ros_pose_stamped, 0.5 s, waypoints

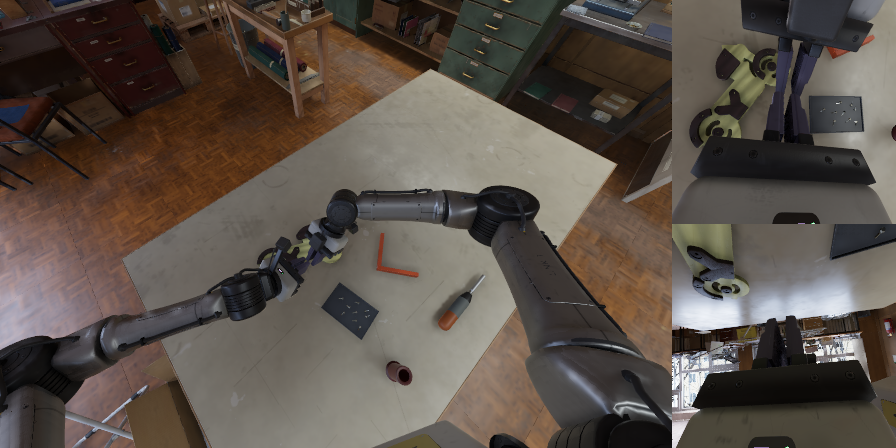R 441 -19 139, -31 54 -78, -86 -50 -1, 9. L 422 21 154, 39 -67 -63, -87 -50 -1, 6. Base. Head -16 62. Camera 222 -17 733, 45 -13 -88, -27 -96 0
right_pose: {position: {x: 0.4407, y: -0.0189, z: 0.1387}, orientation: {x: -0.819, y: 0.469, z: 0.285, w: 0.167}}
right_gripper: {position: 0.0093}
left_pose: {position: {x: 0.4223, y: 0.0210, z: 0.1542}, orientation: {x: 0.780, y: -0.455, z: 0.373, w: 0.212}}
left_gripper: {position: 0.0060}
base: {forward: 0.0000, left: 0.0000, turn_left: 0.000}
head: {pan: -0.275, tilt: 1.082}

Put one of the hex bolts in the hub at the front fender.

right_pose: {position: {x: 0.4535, y: -0.1228, z: 0.1598}, orientation: {x: -0.818, y: 0.471, z: 0.287, w: 0.165}}
right_gripper: {position: 0.0279}
left_pose: {position: {x: 0.4481, y: -0.0147, z: 0.1264}, orientation: {x: 0.740, y: -0.566, z: 0.304, w: 0.198}}
left_gripper: {position: 0.0001}
base: {forward: 0.0001, left: 0.0001, turn_left: 0.000}
